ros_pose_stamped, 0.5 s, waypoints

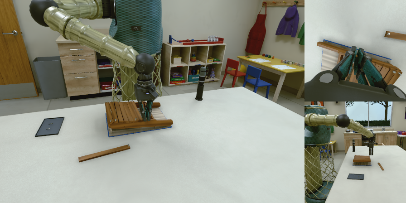R 753 37 94, -1 3 -100, 20 -98 -3, 6. Base. Camera 1463 4 517, -89 8 -45, 8 100 2
pose: {position: {x: 0.7528, y: 0.0371, z: 0.0936}, orientation: {x: -0.995, y: -0.103, z: 0.003, w: 0.015}}
gripper: {position: 0.0061}
base: {forward: 0.0000, left: 0.0000, turn_left: 0.000}

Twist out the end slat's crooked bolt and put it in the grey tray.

pose: {position: {x: 0.7528, y: 0.0361, z: 0.0905}, orientation: {x: -0.995, y: -0.103, z: 0.003, w: 0.015}}
gripper: {position: 0.0000}
